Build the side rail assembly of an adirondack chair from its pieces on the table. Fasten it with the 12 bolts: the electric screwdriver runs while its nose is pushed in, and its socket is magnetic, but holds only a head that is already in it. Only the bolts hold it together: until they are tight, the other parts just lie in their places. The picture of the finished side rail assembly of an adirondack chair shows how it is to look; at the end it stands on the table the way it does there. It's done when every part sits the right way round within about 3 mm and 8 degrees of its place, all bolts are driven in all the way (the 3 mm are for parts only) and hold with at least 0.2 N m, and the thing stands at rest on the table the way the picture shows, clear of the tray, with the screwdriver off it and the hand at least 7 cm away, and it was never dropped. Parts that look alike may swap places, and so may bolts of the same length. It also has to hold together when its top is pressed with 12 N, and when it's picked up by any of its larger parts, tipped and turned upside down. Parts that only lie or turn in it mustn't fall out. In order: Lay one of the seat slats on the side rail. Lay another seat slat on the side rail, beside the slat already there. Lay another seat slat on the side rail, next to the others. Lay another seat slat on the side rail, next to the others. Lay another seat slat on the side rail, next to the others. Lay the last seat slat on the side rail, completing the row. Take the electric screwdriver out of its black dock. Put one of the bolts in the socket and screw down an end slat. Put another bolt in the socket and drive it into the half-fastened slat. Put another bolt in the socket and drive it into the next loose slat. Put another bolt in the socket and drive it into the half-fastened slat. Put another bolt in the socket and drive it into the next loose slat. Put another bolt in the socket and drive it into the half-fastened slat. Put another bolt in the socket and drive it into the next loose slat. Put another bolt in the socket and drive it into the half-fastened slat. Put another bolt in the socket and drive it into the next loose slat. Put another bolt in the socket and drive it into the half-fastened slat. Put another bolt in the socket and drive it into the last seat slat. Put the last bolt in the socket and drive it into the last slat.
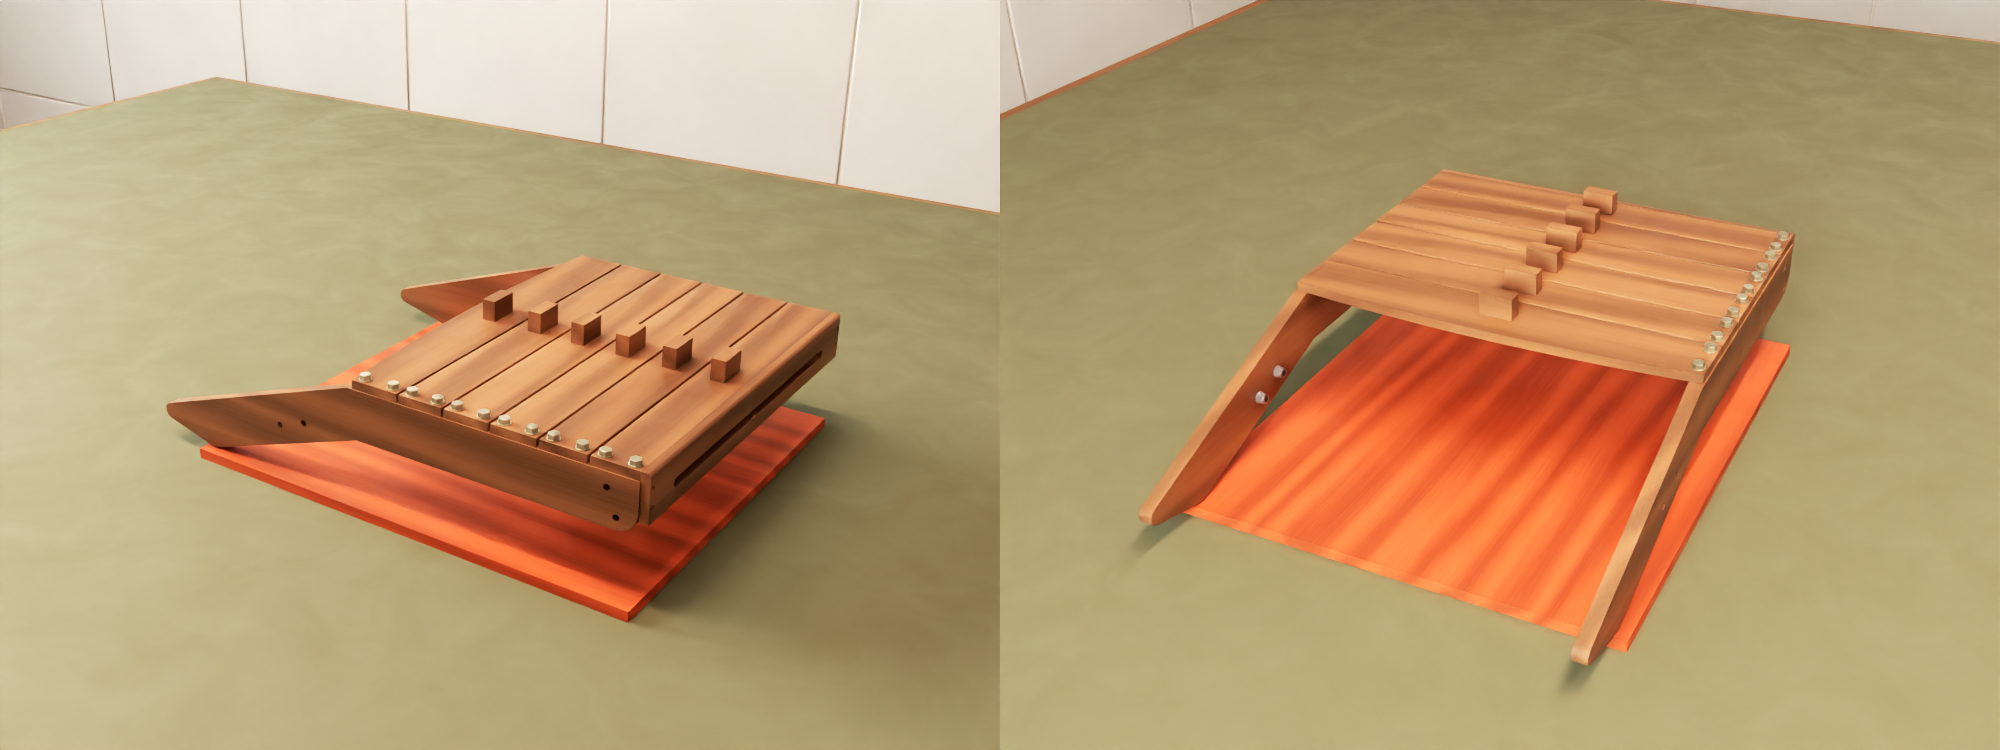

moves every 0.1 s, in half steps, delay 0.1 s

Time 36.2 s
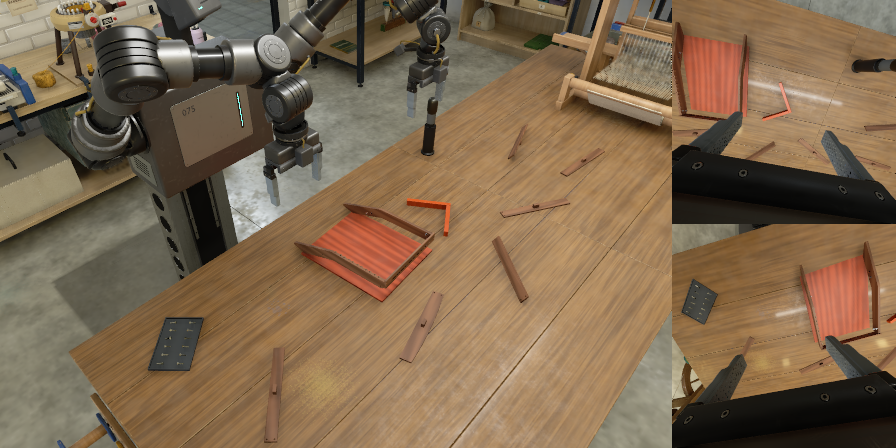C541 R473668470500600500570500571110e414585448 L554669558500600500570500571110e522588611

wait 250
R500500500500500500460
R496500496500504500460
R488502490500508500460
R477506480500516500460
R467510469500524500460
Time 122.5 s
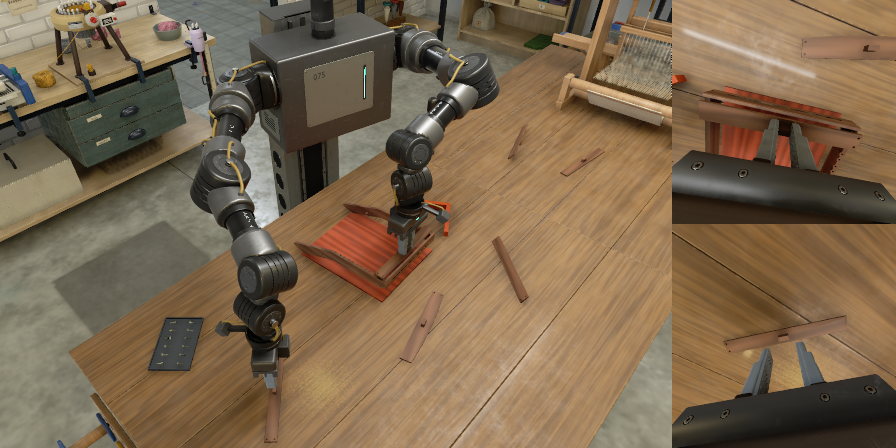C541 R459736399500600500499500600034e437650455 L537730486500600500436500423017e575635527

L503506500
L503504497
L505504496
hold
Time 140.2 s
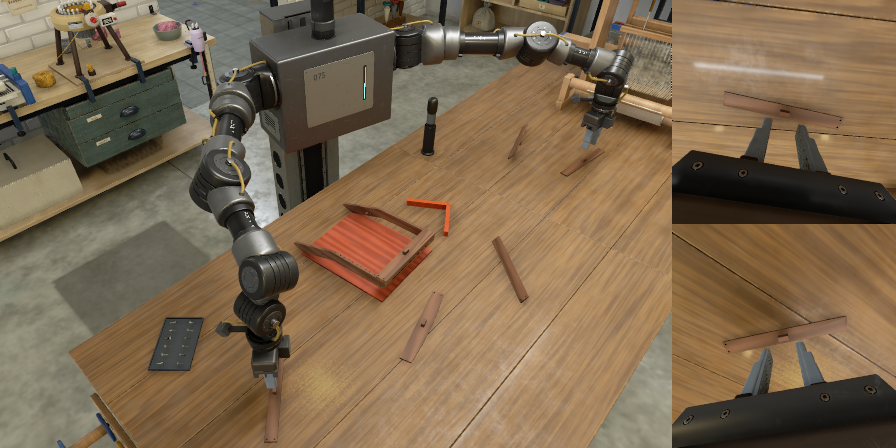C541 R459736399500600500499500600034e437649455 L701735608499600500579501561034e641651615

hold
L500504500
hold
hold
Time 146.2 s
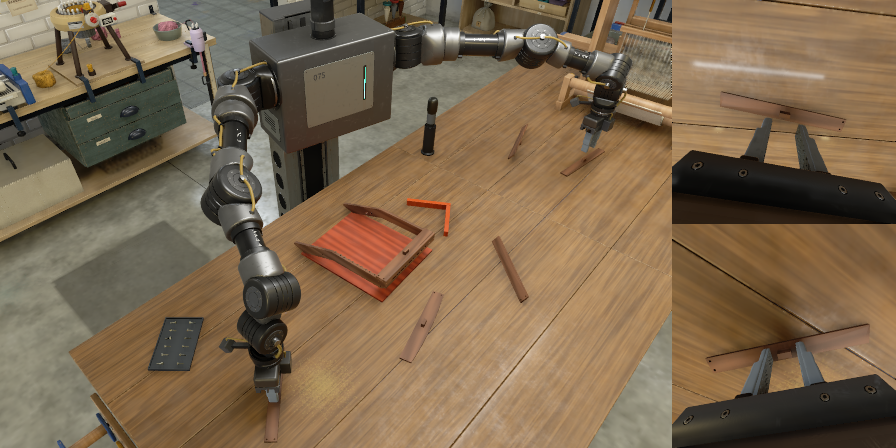C541 R459749399500600500500500600031e441659455 L701737608500600500579500561034e641652615

hold
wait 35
R500496500
R500490500
R503480503
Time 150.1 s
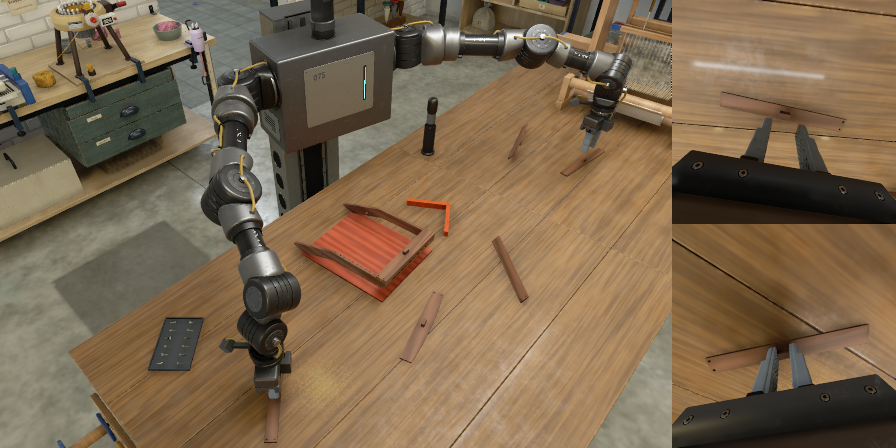C541 R459749399500600500500500600017e441659455 L701737608500600500579500561034e641652615

R507468508
R514454517
R521442530
R532434543
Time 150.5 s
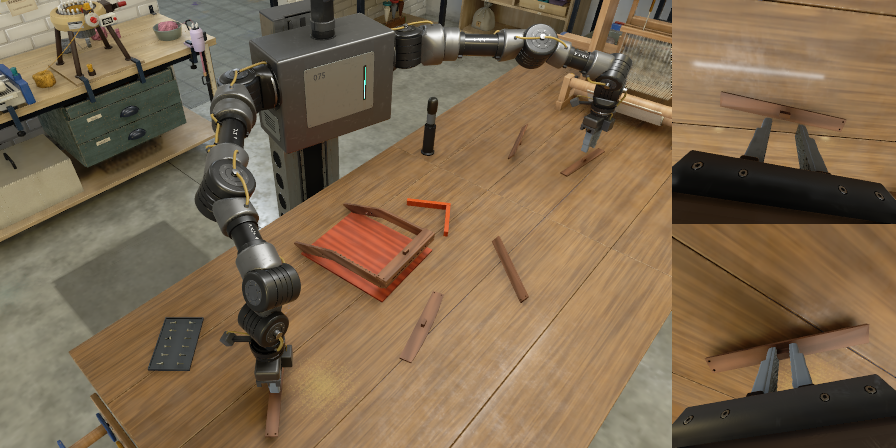C541 R459745400500600500500500600017e438654455 L701737608500600500579500561034e641652615

R543432555e462442502
R553430567e474436504
R559432573e487432506
R563436578502502499500e498436507
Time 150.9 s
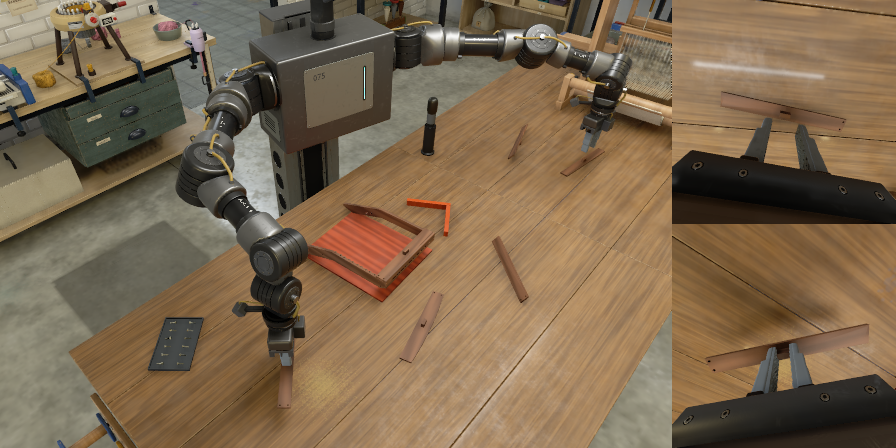C541 R468731410500600499500501600017e430643455 L701737608500600500579500561034e641653615

R567446583503506500500e509444508
R568456587503512500500e519452507
R570468590501516502500
R572480591500520500500e535466507
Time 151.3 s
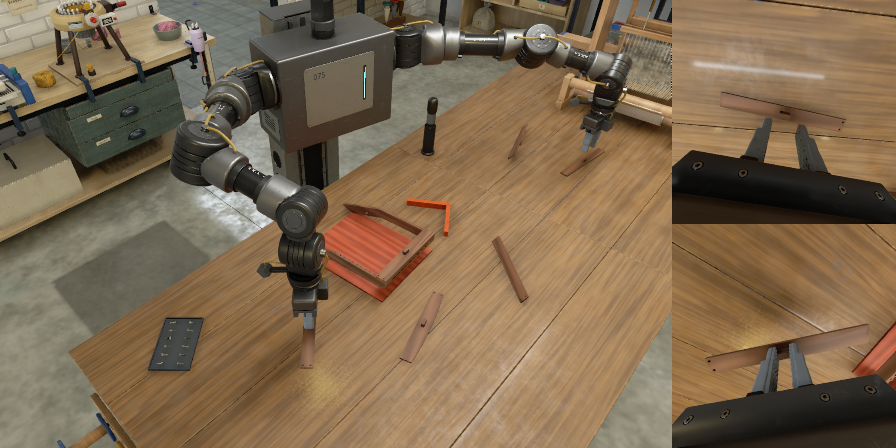C541 R480720425500600499503501600017e431632457 L701737608500600500579500561034e641652615

R575490592502526499500
R576496593503530500500e552484505
R577500595503530500500
R578500596502530499500e569490509
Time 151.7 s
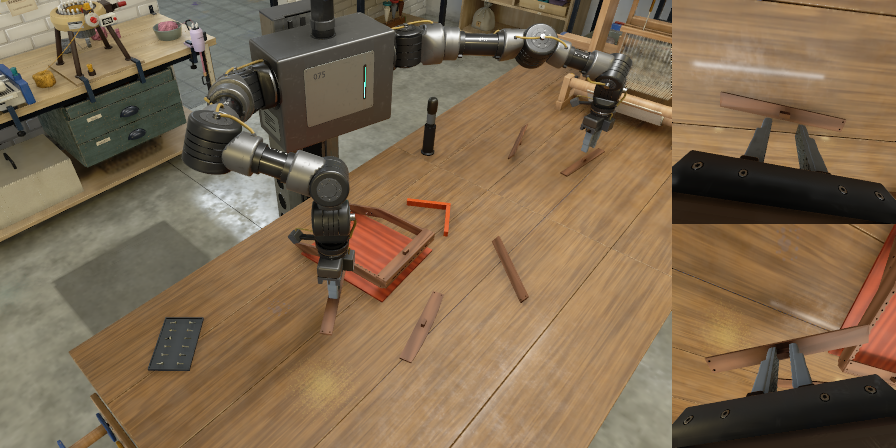C541 R494718443500600499520501598017e438628457 L701737608500600500579500561034e641652615

R577500595502530499500e573484514
R577500595500532500500
R577500595500532500500
R576502593502530499500e582506521
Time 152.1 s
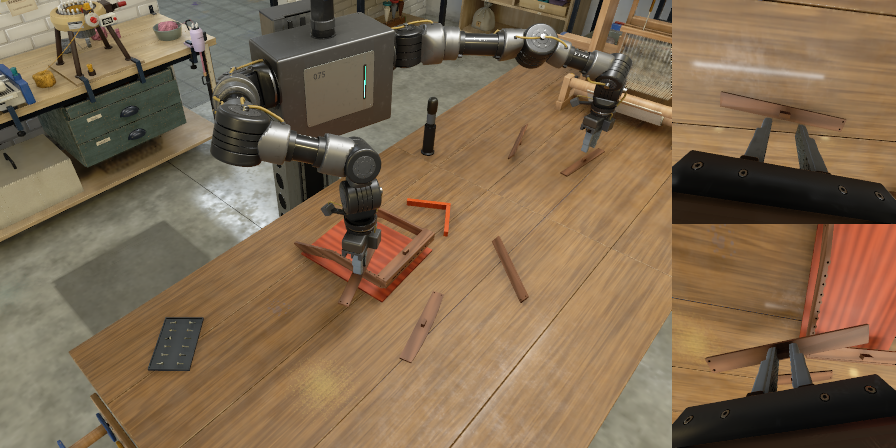C541 R509718461500600500539500592017e452626460 L701737608500600500579500561034e641652615

R575502589502530499500
R568506584500526500500
R561512577500524500500
R551524564500518500500
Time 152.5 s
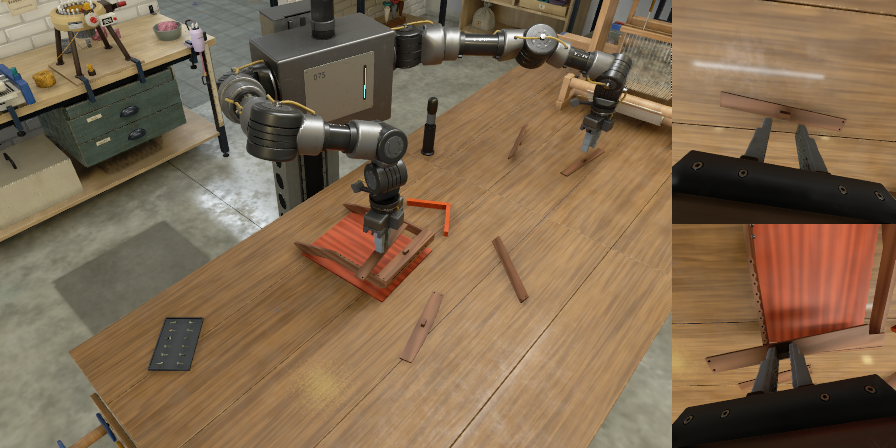C541 R523718478500600500556500583017e468627464 L701737608500600500579500561034e641652615

R539532548502514499500
R526538533502508499500
R516536518
R506532510e515516505
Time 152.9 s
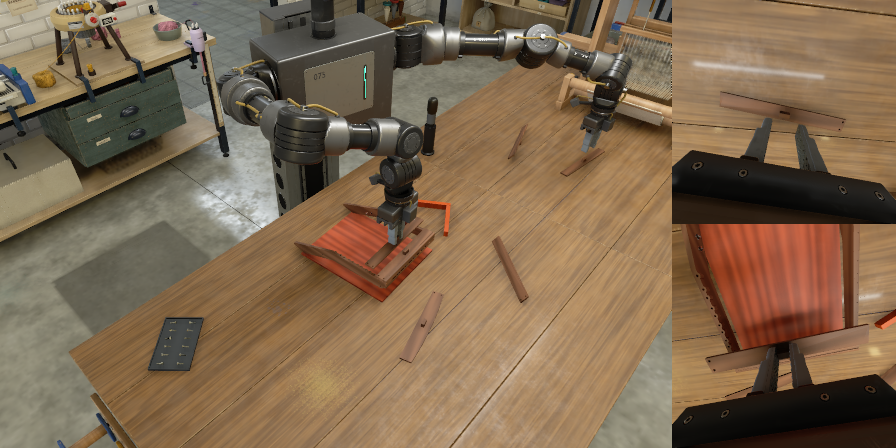C541 R531723488500600500564500577017e478632468 L701737608500600500579500561034e641652615

R502524506
R501514504
hold
hold
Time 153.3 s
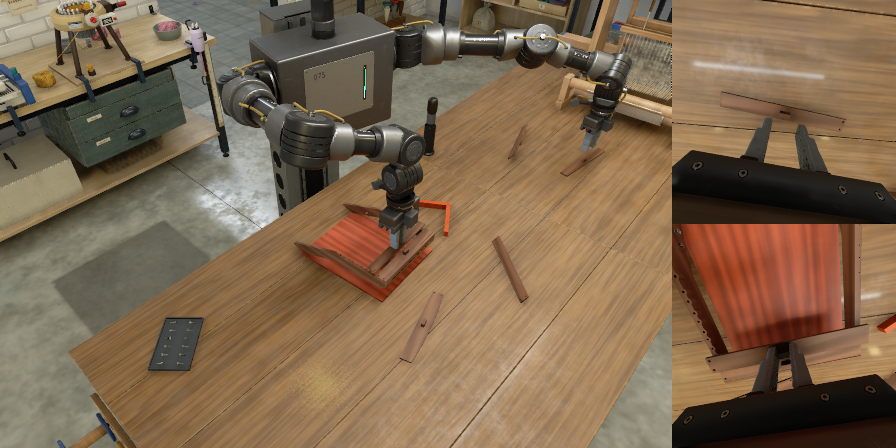C541 R532728490500600500564500577017e481635468 L701737608500600500579500561034e641652615

hold
hold
R500500500
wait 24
R499502498
R499506498
R499510498
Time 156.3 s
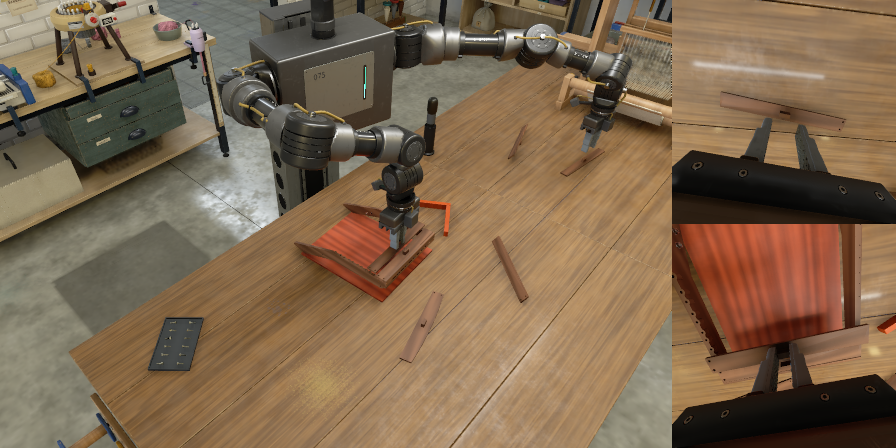C541 R532729490500600500564500577017e481635469 L701737608500600500579500561034e641652615

R499510498
R499508498
R502504499
R502502499
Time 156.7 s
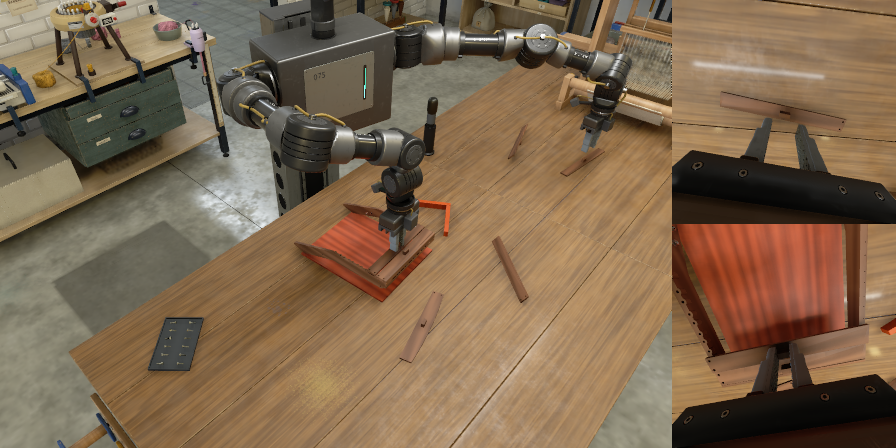C541 R532731490500600500564500577017e481637468 L701737608500600500579500561034e641652615

R502502499
R500504500
hold
R500502500
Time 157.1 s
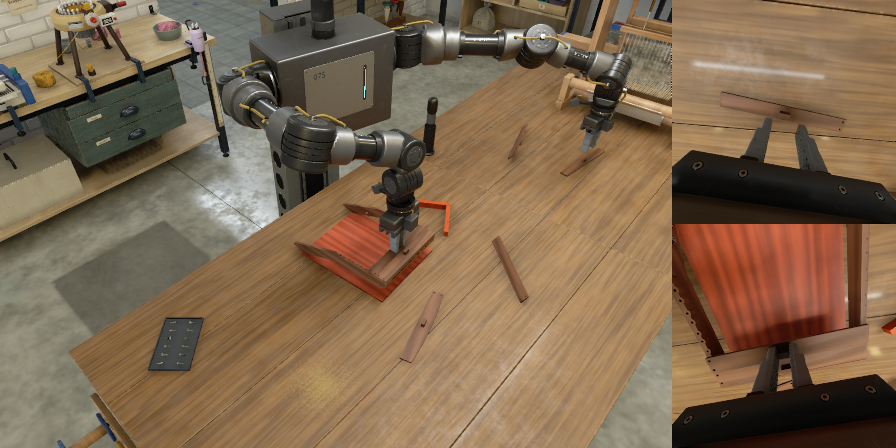C541 R533731490500600500564500577017e481637468 L701737608500600500579500561034e641652615

hold
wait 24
R498500501
R498498501
hold
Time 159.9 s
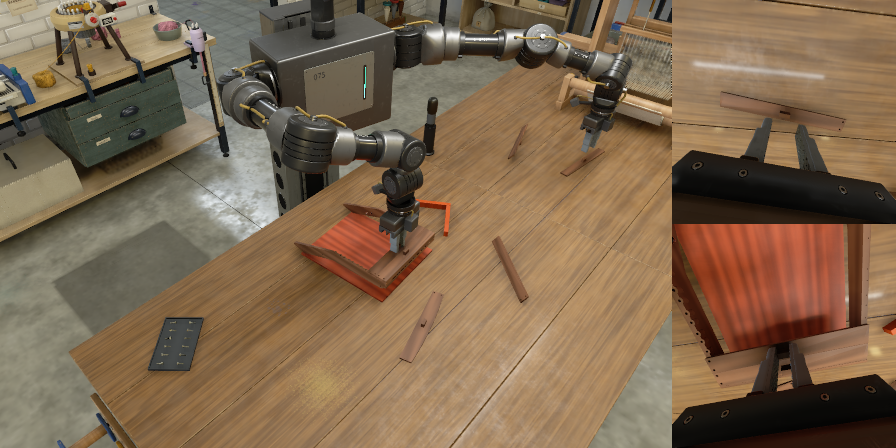C541 R532732490500600500564500577017e481637468 L701737608500600500579500561034e641652615

R497500500
hold
R500502500
R500502500
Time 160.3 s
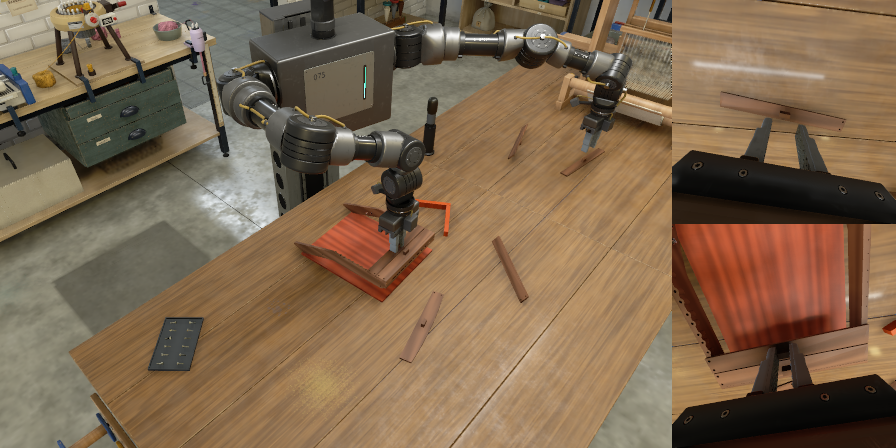C541 R532732490500600500564500577017e481637468 L701737608500600500579500561034e641652615

R500502500
hold
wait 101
R500502500500500500515
R500502500500500500513
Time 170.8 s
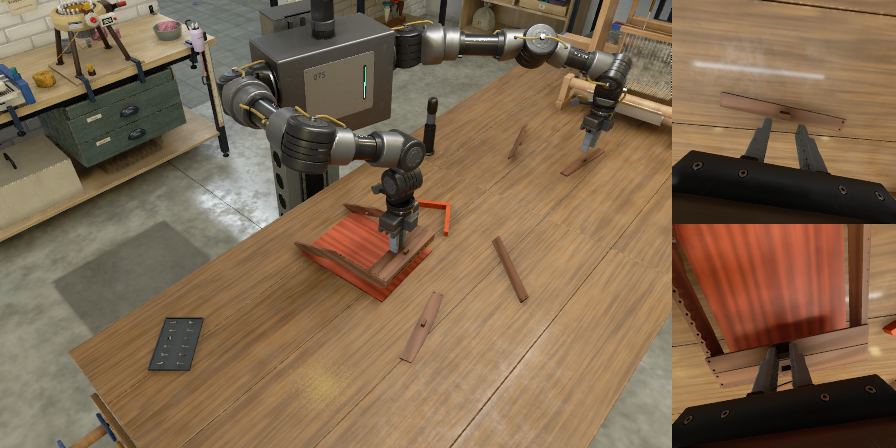C541 R532732490500600500564500577017e481637468 L701737608500600500579500561034e641652615

hold
hold
hold
R500496500
R500494500
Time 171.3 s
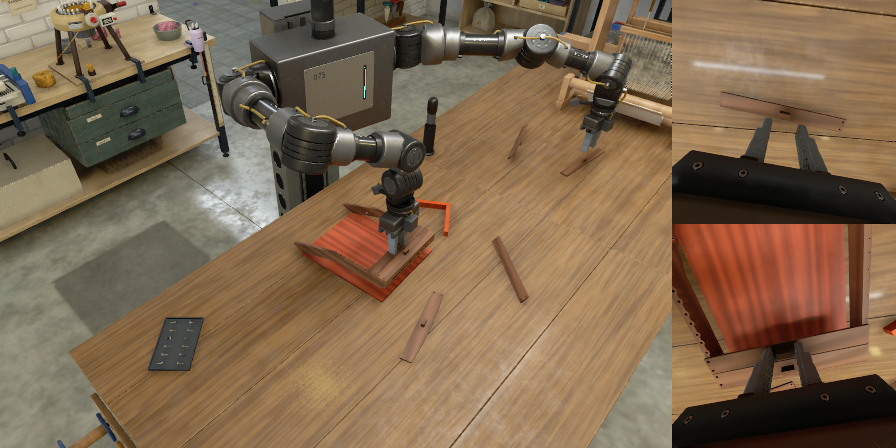C541 R532732490500600500564500577030e481638468 L701737608500600500579500561034e641652615

R499484498
R497474500500498500500
R492464497500490500500
R481462493500478500500
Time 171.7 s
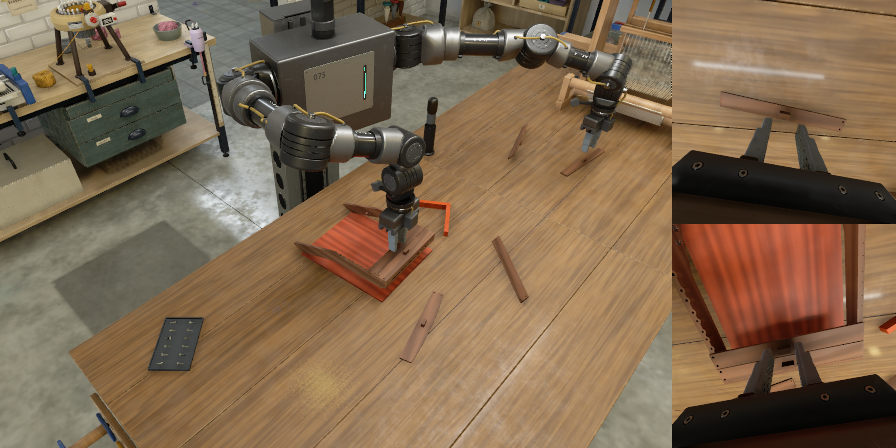C541 R532728490500600500563500577030e480636468 L701737608500600500579500561034e641652615

R467460486500462500500
R455462481500448500500
R439470476500432500500e442460482
R427482471500418500500
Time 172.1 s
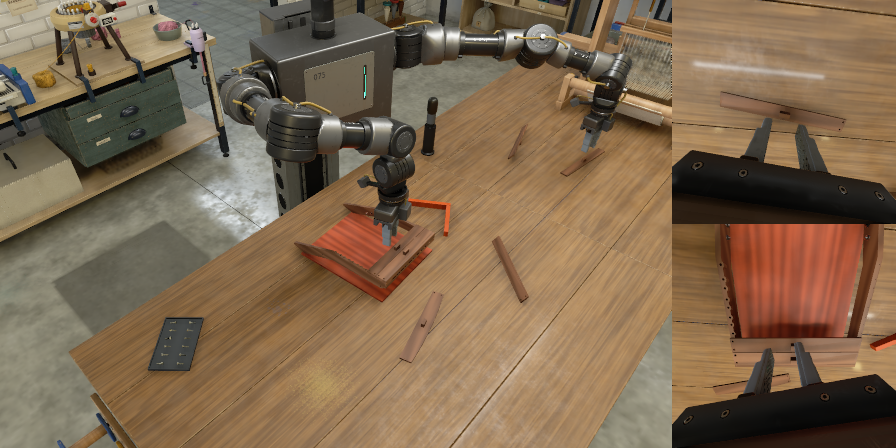C541 R526721487500600500540500591030e474630466 L701737608500600500579500561034e641652615

R419492467500408500500
R416496467501404502500
R414494466501402502500
R416492464498402501500e417478487
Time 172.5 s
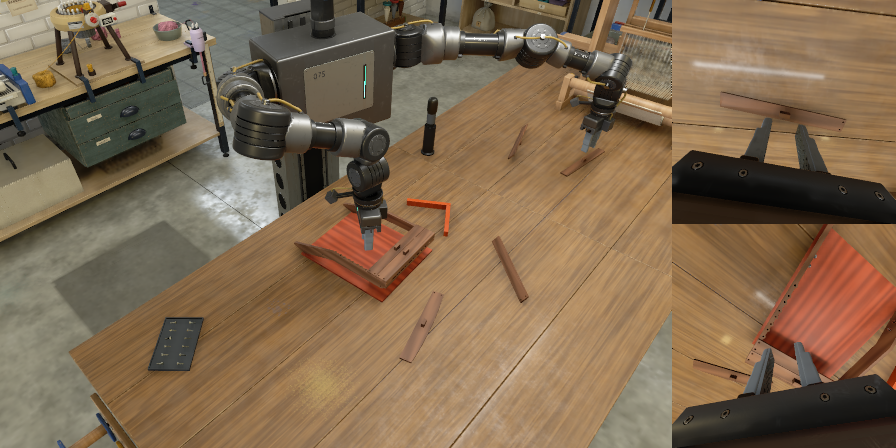C541 R510719481500600500482500598030e460625462 L701737608500600500579500561034e641652615

R414494466498402501500
R417494469500404500500
R417496469500404500500
R416496464500402500500e412490500
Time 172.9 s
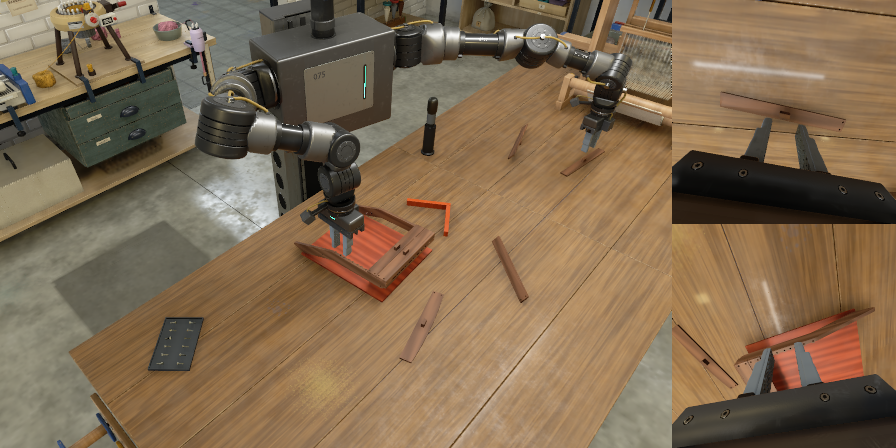C541 R495718475501600500426500568030e444622460 L701737608500600500579500561034e641652615

R416496464498402501500
R417494466498404501500
R420494469500406500500
R421494470501408502500
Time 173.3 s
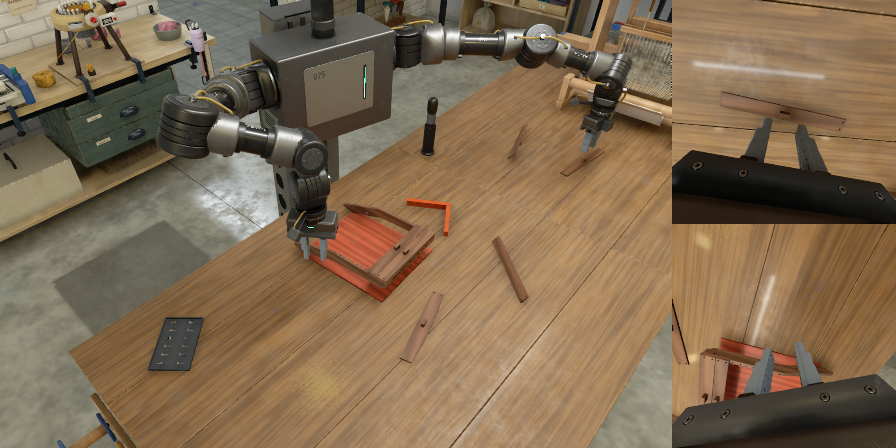C541 R479717468501600500401501510030e426620460 L701737608500600500579500561034e641652615

R428496472501418502500e430498514
R441496477500430500500
R459498483500450500500
R472498490498464501500
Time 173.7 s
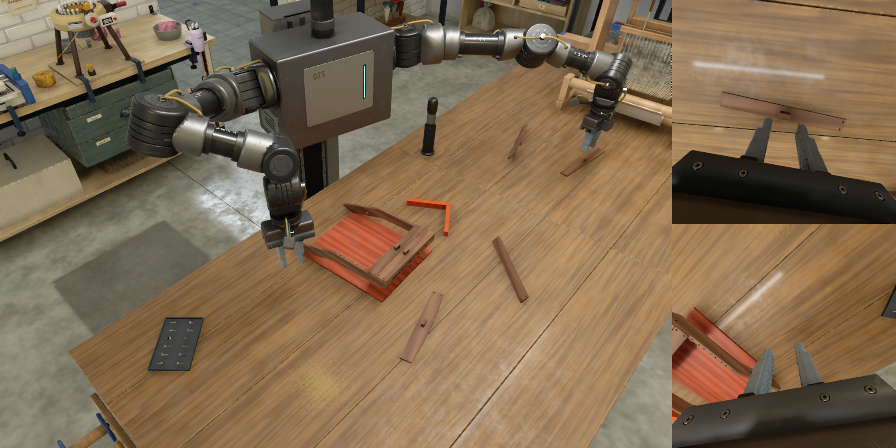C541 R467716463501600501407501464030e412621462 L701737608500600500579500561034e641652615

R485498492498480501500
hold
R497500500
hold
